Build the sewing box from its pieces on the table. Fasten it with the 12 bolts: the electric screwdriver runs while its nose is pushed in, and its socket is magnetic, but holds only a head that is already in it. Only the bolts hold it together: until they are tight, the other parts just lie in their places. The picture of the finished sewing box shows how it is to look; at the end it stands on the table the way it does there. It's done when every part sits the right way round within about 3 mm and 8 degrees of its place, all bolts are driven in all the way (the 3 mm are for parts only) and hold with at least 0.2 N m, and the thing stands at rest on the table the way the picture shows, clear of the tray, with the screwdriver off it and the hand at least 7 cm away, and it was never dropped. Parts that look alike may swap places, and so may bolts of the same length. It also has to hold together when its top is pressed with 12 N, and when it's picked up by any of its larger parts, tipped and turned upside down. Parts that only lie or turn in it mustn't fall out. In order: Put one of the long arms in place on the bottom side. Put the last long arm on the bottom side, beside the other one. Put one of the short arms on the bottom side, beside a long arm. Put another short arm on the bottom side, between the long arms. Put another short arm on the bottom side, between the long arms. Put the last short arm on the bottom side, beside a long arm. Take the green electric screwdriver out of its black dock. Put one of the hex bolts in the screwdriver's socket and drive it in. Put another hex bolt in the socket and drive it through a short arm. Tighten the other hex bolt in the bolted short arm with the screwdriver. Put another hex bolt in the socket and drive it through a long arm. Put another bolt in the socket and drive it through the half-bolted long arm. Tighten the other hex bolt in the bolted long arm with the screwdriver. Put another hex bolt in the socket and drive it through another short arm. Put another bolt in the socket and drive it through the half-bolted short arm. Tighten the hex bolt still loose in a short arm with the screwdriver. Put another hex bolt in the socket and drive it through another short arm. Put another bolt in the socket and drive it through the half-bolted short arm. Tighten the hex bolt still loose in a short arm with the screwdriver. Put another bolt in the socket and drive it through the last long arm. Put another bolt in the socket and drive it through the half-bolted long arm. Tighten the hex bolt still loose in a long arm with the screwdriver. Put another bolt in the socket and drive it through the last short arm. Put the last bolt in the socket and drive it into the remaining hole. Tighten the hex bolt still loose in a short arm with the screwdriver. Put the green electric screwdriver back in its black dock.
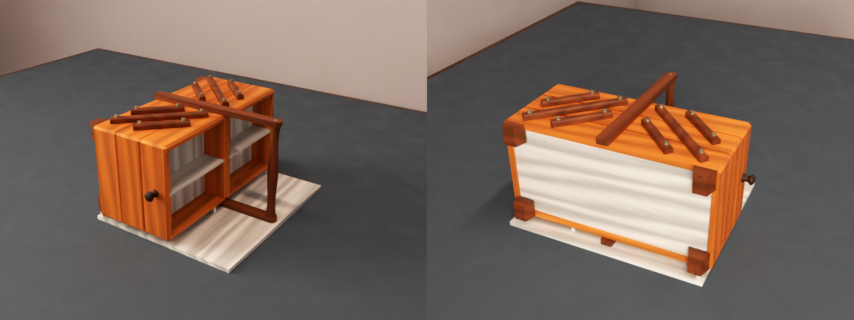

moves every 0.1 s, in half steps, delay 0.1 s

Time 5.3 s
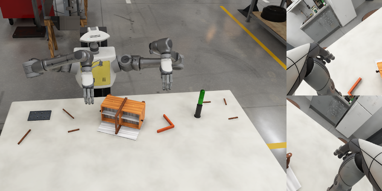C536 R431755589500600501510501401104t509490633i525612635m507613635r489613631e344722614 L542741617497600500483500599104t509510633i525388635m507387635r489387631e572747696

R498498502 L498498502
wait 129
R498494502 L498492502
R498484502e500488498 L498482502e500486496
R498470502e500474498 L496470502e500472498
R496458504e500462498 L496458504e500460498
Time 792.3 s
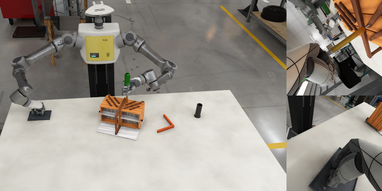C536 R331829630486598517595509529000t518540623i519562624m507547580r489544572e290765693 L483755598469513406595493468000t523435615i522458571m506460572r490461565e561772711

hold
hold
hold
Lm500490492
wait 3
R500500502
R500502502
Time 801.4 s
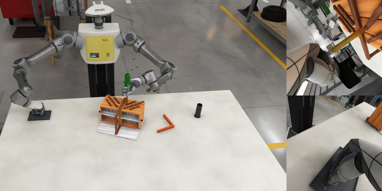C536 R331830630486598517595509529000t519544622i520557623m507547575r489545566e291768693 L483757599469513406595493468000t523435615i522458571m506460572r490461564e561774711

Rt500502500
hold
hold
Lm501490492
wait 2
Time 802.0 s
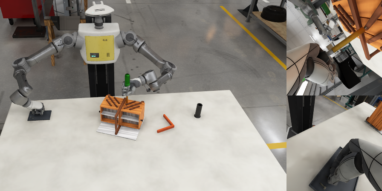C536 R331830630486598517595509529000t519545622i520557623m507547575r489545566e291768693 L483757599470513406595493468000t523435615i522458571m506460572r490461564e561774711

hold
hold
Lm500490492
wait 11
Lm499490492
hold
hold
Rt499502499
Rt499502499 Lr499493493
Lm500490492
Rt499502500
Rt499502500
hold
Rt499502499
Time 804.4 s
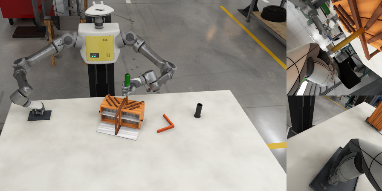C536 R331830630486598517595509529000t519545622i520557623m507547575r489545566e291768693 L483757599470513406595493468000t523435615i522458571m506460572r489462564e561774711

Rt499502499 Lm501490492
Rt499501499
hold
hold
Rt499502500 Lr500492494
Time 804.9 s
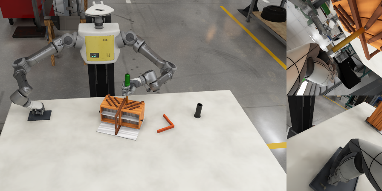C536 R331830630486598517595509529000t519544622i520557623m507547575r489545566e291768693 L483757599469513406595493468000t523435615i522458571m506460572r490461564e561774711

Rt499502500
Rt499502500 L500500502
L500502500
Rt499502499 L500504500
Rt499502499 L500504502m500490493r499492494
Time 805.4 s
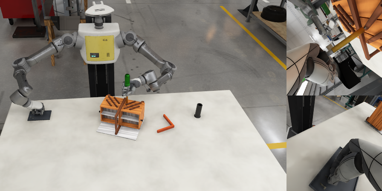C536 R331830630486598517595509529000t519545622i520557623m507547575r489545566e291768693 L483758599469513406595493468000t523435615i522458571m506460572r490461564e560774711

Rt499502499 L502506502
Rt499502500
Rt499502500
Rt499502500 Lm499490492
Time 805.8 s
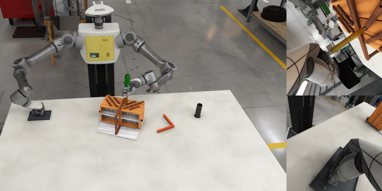C536 R331830630486598517595509529000t519545622i520557623m507547575r489545566e291768693 L483758599470514406595493468000t523435615i522458571m506460572r490461564e560774711

Rt499502499
Rt499501499 Li501493489
Rt499501499 L502504502
Lm500490492
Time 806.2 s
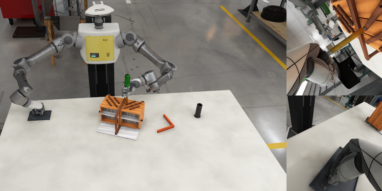C536 R331830630486598517595509529000t519544622i520557623m507547575r489545566e291768693 L483758599470514406595493468000t523435615i522458571m505460572r490461564e560774711

Rt499502500
Rt499502500 Lr499492494
Rt499502500
hold
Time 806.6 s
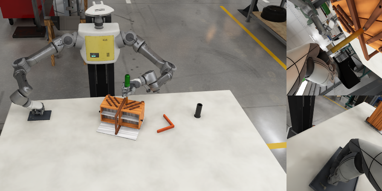C536 R331830630486598517595509529000t519545622i520557623m507547575r489545566e291768693 L483758599470514406595493469000t523435615i522458571m506460572r490461564e560774711

Rt499502499
Rt499502499 L502504502m501490492
Rt499502499
Rt499502500
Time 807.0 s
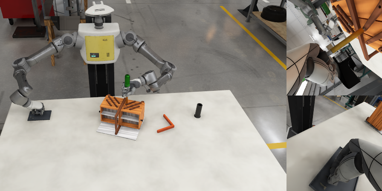C536 R331830630486598517595509529000t519545622i520557623m507547575r489545566e291768693 L483758599470514406595493469000t523435615i522458571m506460572r490461564e560774711

Rt499502500
Rt499502500
Rt499502499
Rt499502499 L502504502
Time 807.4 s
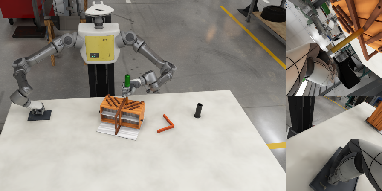C536 R331830630486598517595509529000t519545622i520557623m507547575r489545566e291768693 L483758599470514406595493469000t523435615i522458571m506460572r490461564e560774711

Rt499502499
Rt499502500 Lm500490492
Rt499502500
Rt499502500
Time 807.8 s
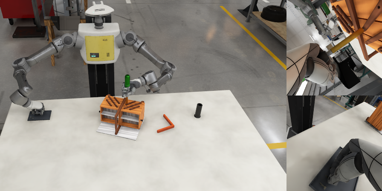C536 R331830630486598517595509529000t519545622i520557623m507547575r489545566e291768693 L483759599470514406595493469000t523435615i522458571m506460572r490461564e560775711

Rt499502499
Rt499501499
Rt499501499
Rt499502499
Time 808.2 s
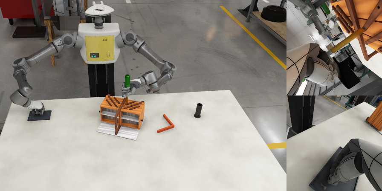C536 R331830630486598517595509529000t519544622i520557623m507547575r489545566e291768693 L483759599470514406595493469000t523435615i522458571m506460572r490461564e560775711

Rt499502500
Rt499502500 Lm499490492
Rt499502500 L502498504
Rt499502500 L502492506r499492495
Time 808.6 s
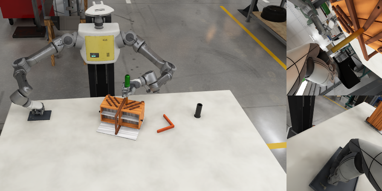C536 R331830630486598517595509529000t519545622i520557623m507547575r489545566e291768693 L483759599470514406595493469000t523435615i522458571m505460572r490461564e560775712

Rt499502499 L502492504
Rt499502499
Rt499501499 L502494504
Rt499502500
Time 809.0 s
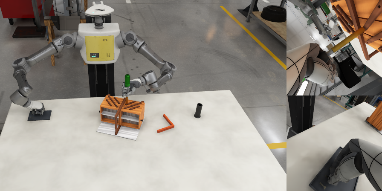C536 R331830630486598517595509529000t519545622i520557623m507547575r489545566e291768693 L483758599470512405595493469000t523435615i522458571m505460572r489461565e560775712

Rt499502500 Lm500490492
Rt499502500 Li500493490r499492494
Rt499502499
Rt499502499
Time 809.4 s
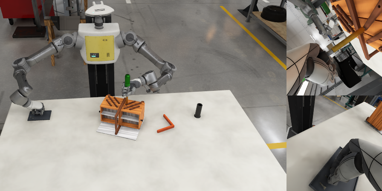C536 R331830630486598517595509529000t519545622i520557623m507547575r489545566e291768693 L483758599470512405595493469000t523435615i522458571m506460572r489461565e560775712

R500500504t499502499
R502496502t499502499 Lm501490492
R506488500500504502500t499502500
R514478497502512504500t499502499
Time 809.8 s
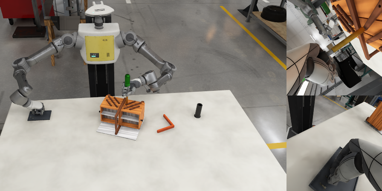C536 R331829630485597517595510528000t519545622i519557623m507547575r489545566e291768693 L483758599470512405595493469000t523435615i522458571m506460572r489461565e560775712

R531472486507528509500t499502499i500498499
R546472477511542511500t499502499
R554472471511552513500t499502499
R556474470513556513500t499502499 Lm500490492
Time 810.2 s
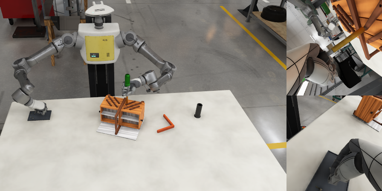C536 R339824625484594529599516501000t519545622i520557623m507547575r489545566e293767689 L483758599470512406595493469000t523435615i522458571m506460572r489461565e560775712

R556478468515556511500t499502499 L502496504
R556482468518556507500t499502499 L500492504
R556484470518558505500t499502499 L500486502
R556486472518558505500t499502499 L500480502i501493489
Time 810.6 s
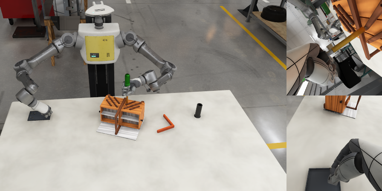C536 R353819618496587549587527458000t519545622i520557623m507547575r489545566e298767683 L483756599470513406595493469000t523435615i522458571m506460572r489461565e561774711

R556486474518556503500t499502499 L500476502
R554486473518556501500t499502499 L494474496506498500500m499490492
R554488473518556499500t499502499 L477476478514492503500
R554488473518558495500t499502499 L461478459522488505500
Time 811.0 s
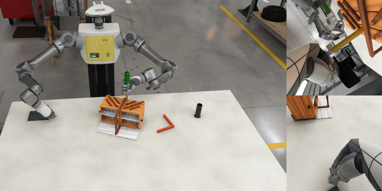C536 R366816613519579559562536431000t519545622i520557623m507547575r489545566e301769680 L480752595473518405596496472000t523435615i522458571m505460572r489461565e561767707

R552488473518558493500t499502499 L446484444530484508500
R552488475517556491500t499502499 L436492436536480508500
R554488475515556491500t499502499 L434500432537478510500
R554488477515558489500t499502499 L436508432535478512500m500490492
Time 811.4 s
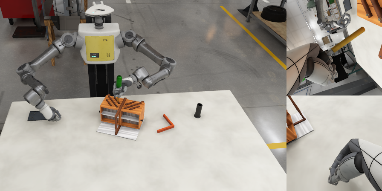C536 R377814608544570556536543417000t519545622i520557623m507547575r489545566e303772679 L469753582483537409599508485000t523435615i522458571m505460572r489461565e554751691

R556488478515558485500t499502499 L436516432533478514500
R555488480513558485500t499502499 L434522432533478514500
R553488479511558485500t499502499 L434526432533478516500r500492493
R553486481507558482500t499502499 L438526432533478518500m501490492
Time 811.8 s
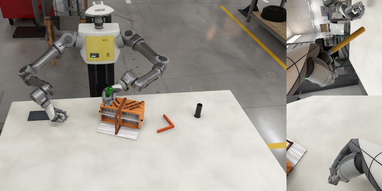C536 R391811602572558538504551414000t519545622i520557623m507547575r489545566e305777681 L456760566491557419598521504000t523435615i522458571m506460572r489461565e538741676

R555488484505558480500t499502499 L440526430531478520500
R557488482505556480500t499502499 L444524432529478520500
R555488484503552480500t499502499 L450522437525480520500i501493490
R549490487501546484500t499502499 L458518445521482517500
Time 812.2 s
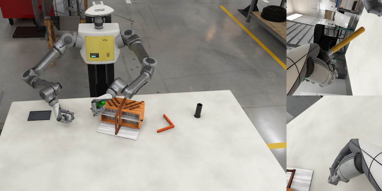C536 R406808595590544503474557422000t519545622i520557623m507547575r489545566e310788684 L443769550492575434591533527000t523435615i522458571m506460572r490461564e515742665

R532490494501532488500t499502499 L472514468513488511500
R516492501498516494500t499502500 L485504489506494506500r499492494
R506496504498506498500t499502500 L496498500500496502500
Rt499502499 Lm499490492
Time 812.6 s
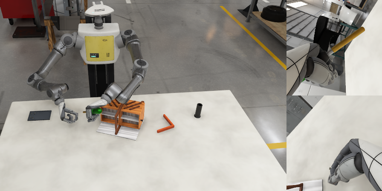C536 R409806594591541493468558425000t519545623i520557623m507547575r489545566e315794685 L440771547492577437588535532000t523435615i522458571m506460572r490461564e506742662

R502498502t499502499
Rt499502499i500498499
Rt499502499
Rt499502499 Lr499492494
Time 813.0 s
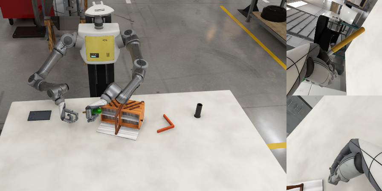C536 R409806594591541493468558425000t519545622i520557623m507547575r489545566e316795686 L440771547492577436588535532000t523435615i522458571m506460572r490461564e506743662

Rt499502499
Rt499502499
Rt499502499
Rt499502499
Rt499502499 Li500492490
Rt499502499 Lm500490492
Rt499502499
Rt499502499
Rt499502499
Rt499502499
Rt499502499 Lm501490492
Rt499502499
Rt499502499
Rt499502499
Rt499502499
Rt499502499 Li501493490
Rt499502499
Rt499502499
R502496502t499502499 Lm500490492
R504494500t499502499 L500498506
R504490498t499502499 L495504510r498493493
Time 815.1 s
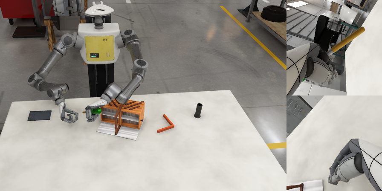C536 R409806593591541493468558425000t519545622i520557623m507547575r489545566e316794685 L439771547492577437588535532000t523435615i522458571m506460572r490461565e506743662

R508482495t499502499 L491514515
R513472489t499502499 L487524521m499490492
R517466487t499502499 L484530523
R517466485t499502499 L484532525r499492494
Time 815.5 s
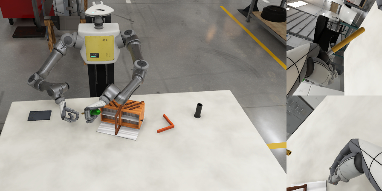C536 R412800591591541493468558425000t519545622i520557623m507547575r489545566e318792681 L436778550493577436588535532000t523435615i522458571m505460572r489461564e507745663

R515466485t499502499 L484532525
R515466485t499502499e512478471 L482530525500500500500r500492494
R511474489t499502499 L487520519
R506484494t499502499 L493510514
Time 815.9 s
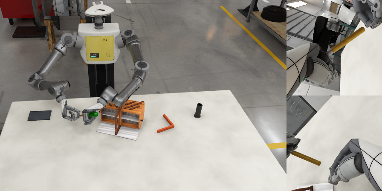C536 R414795587591541493468558425000t519545622i520557623m507547575r489545566e320788676 L433784554493577436588535532000t523435615i522458571m505460572r489461564e508747664

R504490498t499502499 L497502510
R502494502t499502499 Lm501490492
Rt499502499
Rt499502499
Rt499502499
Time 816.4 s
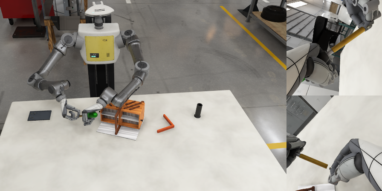C536 R414794587591541493468558425000t519545622i520557623m507547575r489545566e320788675 L432785554492577436588535532000t523435615i522458571m506460572r490461564e509747664

Rt499502499
Rt499502499
Rt499502499
Rt499502499
Rt499502499
Rt499502499
Rt499502499i500498500 Lm499490493
Rt499502499
Rt499502499
Rt499503499 Lm500490492
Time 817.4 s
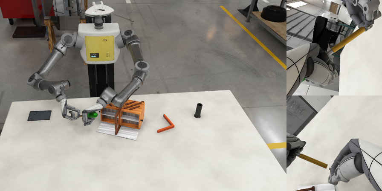C536 R414794587591541493468558425000t519545622i520556624m507547575r489545566e320788675 L432785554492577436588535532000t523435615i522458571m505460572r490461564e509747664

Rt499503499
Rt499503499
Rt499502499
Rt499502499
Rt499502499
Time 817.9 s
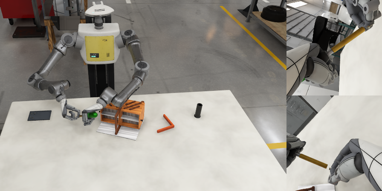C536 R414794587591541493468558425000t519545623i519556624m507547575r489545566e320788675 L432785554492577436588535532000t523435615i522458571m506460572r490461564e509747664

Rt499502499
Rt499502499
R500496502502498498500t499502499
R498496500509492493500t499502499
R496496498513486487500t499502499
R498496498513484485500t499503499
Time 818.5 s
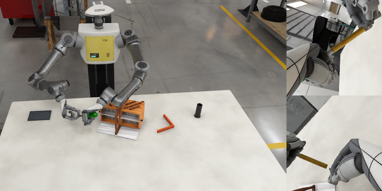C536 R414794587593537498474563427000t519545623i520556624m507547575r489545566e319786675 L432785554492577436588535532000t523435615i522458571m506460572r490461564e509747664

R500496498513486487500t499503499
R502494498513486487500t499503499
R502496500511488489500t499503499i500497499 Lm501490492
Rt499503499
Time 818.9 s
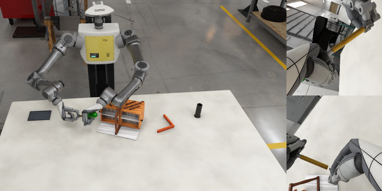C536 R415792587596526512489572432000t519545623i519556624m507547575r489545566e320784673 L432785554492577436588535532000t523435615i522458571m506460572r490461564e509747664

Rt499503499
Rt499503499
Rt499503499 Lm500490492
Rt499503499
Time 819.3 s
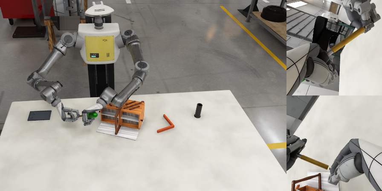C536 R415792587596525513491573432000t519545623i520556624m507547575r489545566e320784673 L432785554492577436588535532000t523435615i522458571m506460572r490461564e509747664

Rt499503498
Rt499503498
Rt499503498
Rt499503499
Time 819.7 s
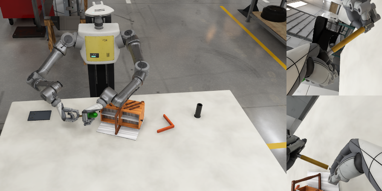C536 R415792587596525513490573432000t519545623i520556624m507547575r489545566e320784673 L432785554492577436588535532000t523435615i522458571m506460572r490461564e509747664

Rt499503499
Rt499503499
Rt499503499 Lm499490492
Rt499503499
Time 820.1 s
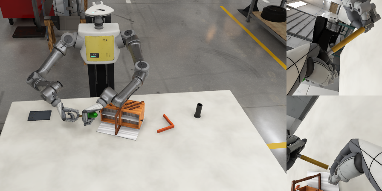C536 R415792587596525513490573432000t519545623i520556624m507547575r489545566e320784673 L432785554492577436588535532000t523435615i522458571m506460572r490461564e509747664

Rt499503499
Rt499503498
Rt499503498
Rt499503498
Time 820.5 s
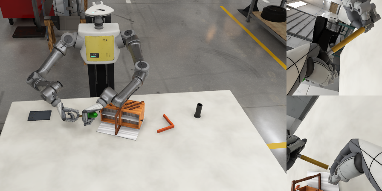C536 R415792587596525513490573432000t519545623i520556624m507547575r489545566e320784673 L432785554492577436588535532000t523435615i522458571m505460572r490461564e509747664

Rt499503499
Rt499503499
R502496502498504504500t499503499
R502496500496506506500t499503499 Lm500490491
